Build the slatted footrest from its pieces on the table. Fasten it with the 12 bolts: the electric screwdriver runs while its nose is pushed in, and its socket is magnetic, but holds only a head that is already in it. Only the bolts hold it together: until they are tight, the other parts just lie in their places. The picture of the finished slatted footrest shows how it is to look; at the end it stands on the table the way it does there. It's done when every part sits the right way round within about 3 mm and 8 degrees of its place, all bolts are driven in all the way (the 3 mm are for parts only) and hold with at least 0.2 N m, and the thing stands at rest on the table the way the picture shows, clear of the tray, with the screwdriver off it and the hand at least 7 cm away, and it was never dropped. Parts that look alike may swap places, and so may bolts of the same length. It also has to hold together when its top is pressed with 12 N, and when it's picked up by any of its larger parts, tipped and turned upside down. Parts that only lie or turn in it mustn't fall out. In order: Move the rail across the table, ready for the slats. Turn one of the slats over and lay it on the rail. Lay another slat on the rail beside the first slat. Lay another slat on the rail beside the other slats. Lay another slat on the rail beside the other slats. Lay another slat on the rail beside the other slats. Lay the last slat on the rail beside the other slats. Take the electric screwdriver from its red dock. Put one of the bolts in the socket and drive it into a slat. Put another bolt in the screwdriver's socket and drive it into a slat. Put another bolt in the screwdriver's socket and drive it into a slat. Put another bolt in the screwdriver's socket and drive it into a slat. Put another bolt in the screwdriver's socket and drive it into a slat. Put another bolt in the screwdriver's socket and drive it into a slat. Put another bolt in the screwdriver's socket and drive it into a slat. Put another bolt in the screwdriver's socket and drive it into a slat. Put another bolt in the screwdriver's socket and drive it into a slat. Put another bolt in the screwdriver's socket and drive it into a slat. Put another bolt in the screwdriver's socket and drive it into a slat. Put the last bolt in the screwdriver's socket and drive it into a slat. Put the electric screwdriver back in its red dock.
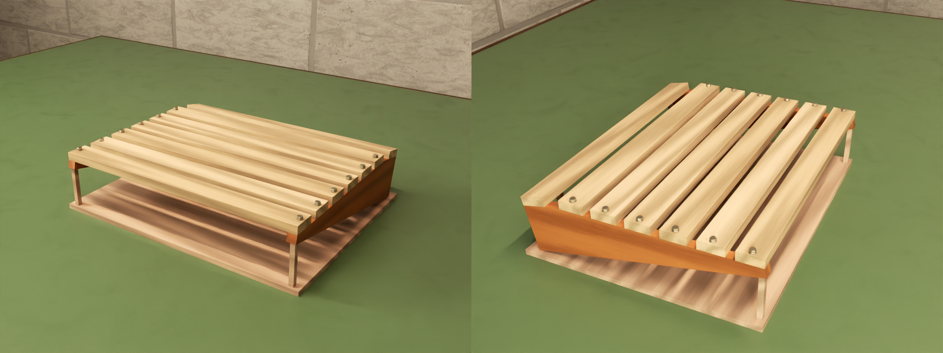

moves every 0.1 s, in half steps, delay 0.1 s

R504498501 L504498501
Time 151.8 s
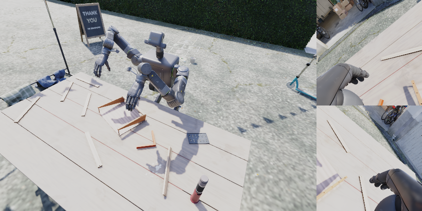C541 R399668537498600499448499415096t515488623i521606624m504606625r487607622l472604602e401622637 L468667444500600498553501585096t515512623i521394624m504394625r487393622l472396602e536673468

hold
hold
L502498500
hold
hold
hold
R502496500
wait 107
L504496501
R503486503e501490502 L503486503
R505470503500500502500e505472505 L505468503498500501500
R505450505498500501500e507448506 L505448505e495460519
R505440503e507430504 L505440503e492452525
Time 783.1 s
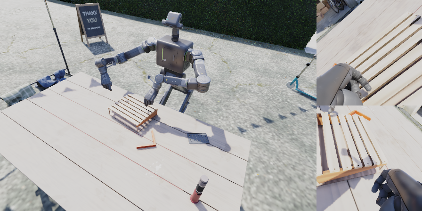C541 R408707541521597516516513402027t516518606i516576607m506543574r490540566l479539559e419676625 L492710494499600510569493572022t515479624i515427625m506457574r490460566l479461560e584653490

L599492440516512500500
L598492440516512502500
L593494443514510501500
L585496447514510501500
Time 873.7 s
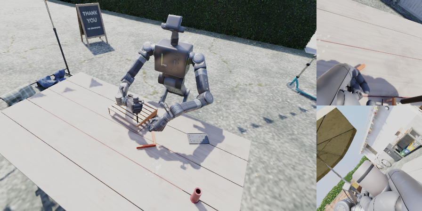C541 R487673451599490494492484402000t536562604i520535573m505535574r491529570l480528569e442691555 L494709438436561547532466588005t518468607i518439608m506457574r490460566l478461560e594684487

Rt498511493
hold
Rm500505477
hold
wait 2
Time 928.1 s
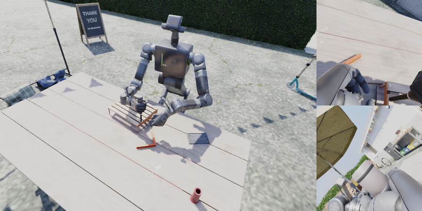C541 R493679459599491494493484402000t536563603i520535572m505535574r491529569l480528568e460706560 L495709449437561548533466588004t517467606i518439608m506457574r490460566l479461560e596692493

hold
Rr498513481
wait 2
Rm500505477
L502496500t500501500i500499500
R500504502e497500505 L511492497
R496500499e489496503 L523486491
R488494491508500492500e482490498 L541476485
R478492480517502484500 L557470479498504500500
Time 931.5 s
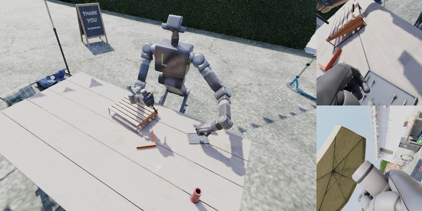C541 R504659463587450502497492400000t536563603i519535572m505535574r491529569l480528568e468709561 L585727438497600500589503454006t517468606i518438608m506457574r490460566l479461560e628679497

R513494514494498499500
hold
hold
L500496502498500500500
Ri502510483
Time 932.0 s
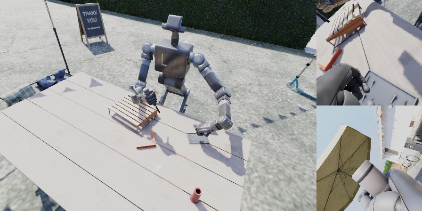C541 R506658465586449504498488401000t536563603i519535572m505535574r491529569l480528568e469710562 L585727438497600500589502454006t517468606i518438608m506457574r490460566l479461560e628679497

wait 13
Rl498511481
hold
hold
hold
hold
hold
hold
Rl499512480
Rr498513480
hold
hold
Ri503510483
hold
hold
L501500504
L504506507500498500500
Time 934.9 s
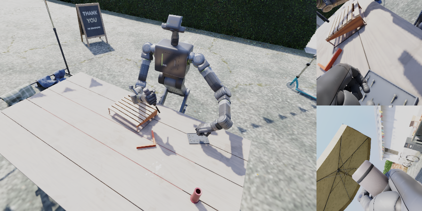C541 R506658465586449504498488401000t536563603i520535572m505535574r491529569l480528568e469710562 L585727438498600500589502454006t517468606i518438608m506457574r490460566l479461560e628679498

Rr499513481 L507514512501494502500
Ri502510483 L512524517503492505500
L516532518502490507500
L518536519501490504500
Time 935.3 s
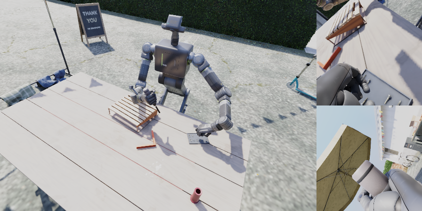C541 R506658465586449504498488401000t536563603i520535572m505535574r491529569l480528568e469710562 L586731441495600501591505458006t517468606i518438608m506457574r490460566l479461560e630680500

L513532516501492504500
L505524512
L500514506
L499508504
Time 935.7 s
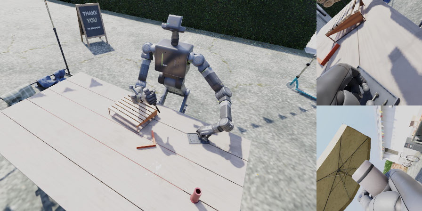C541 R506658465586449504498488401000t536563603i520535572m505535574r491529569l480528568e469710562 L589738443493600501592507462006t517468606i518438608m506457574r490460566l479461560e632683503

L500504502
hold
hold
Ri501511483
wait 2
L499498504
L499500504
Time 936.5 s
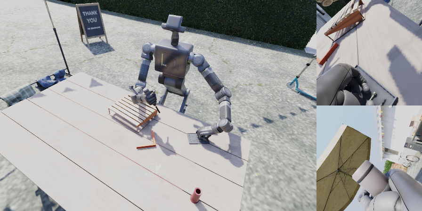C541 R506658465586449504498488401000t536563603i519535572m505535574r491529569l480528568e469710562 L589739443493600501592507462006t517468606i518438608m506457574r490460566l479461560e632683503

L500504502
L500504502
Rm501506477 L500504502
L499504504
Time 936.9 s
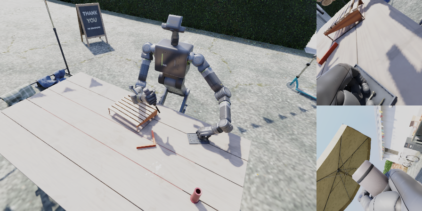C541 R506658465586449504498488401000t536563603i519535572m506535574r491529569l480528568e469710562 L589739443493600501592507462005t517468606i518438608m506457574r490460566l479461560e632683503

L499506504
Ri502510483 Lt500500501i500501500
hold
Lt501497500i501503499m500500499r500499499l500500499
L499504504t501495499i501505498m500500497r500500497l501500497
Rl498511481 Lt501494498i501506497
Li500504498m500500497r500500497
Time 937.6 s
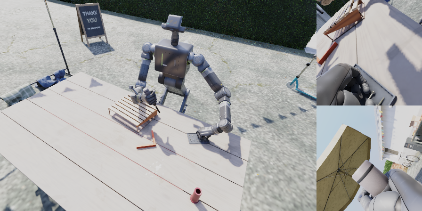C541 R506658465586449504498488401000t536563603i519535572m506535574r491529569l480528568e469710562 L589740443493600501592507462002t517465605i519441607m506457573r490460565l479461559e631683503

Lt500497500m500500497r500500497l501500497
Li500502500m500500497
L500500502t500498500m500500497r500500497
L500502502i500502500m500500497r500499497l500500498
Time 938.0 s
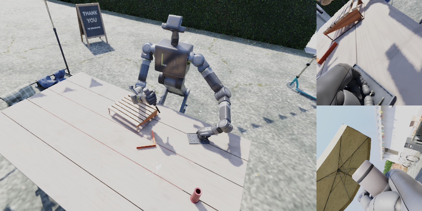C541 R506658465586449504498488401000t536563603i519535572m506535574r491529569l479528568e469710562 L589740443493600501592507462000t518460603i519445605m506457569r490460561l479461555e631684503

Rm500505477 L500504502t500498500i500502500m500500497l500500498
Rl499512480 Lm500500497r500499497
Li500503500l500499498
Lt500498500m500499498r500499498
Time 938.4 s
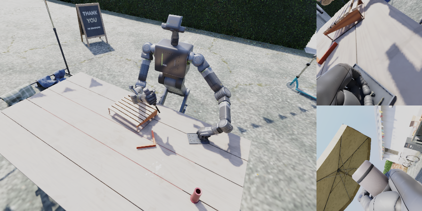C541 R506658465586449504498488401000t536563603i519535572m505535574r491529569l479528568e469710562 L589740443493600501592507462000t518460603i519445605m506457565r490459558l479461553e631684503

hold
Lt500497500m500499499r499499499l500499499
L499504504m500499499r499498499
Ll500499500
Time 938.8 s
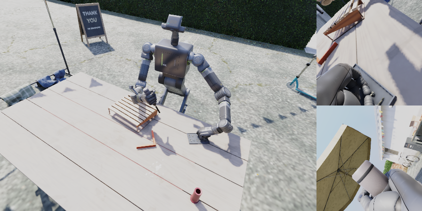C541 R506658465586449504498488401000t536563603i519535572m505535574r491529569l480528568e469710562 L589740443493600501592507462000t518460604i519446605m506456563r490458556l479459551e631684503

Li500503499l500499500
hold
Rr498513481
hold
Ri502510483 Le475534508
hold
Li500504499
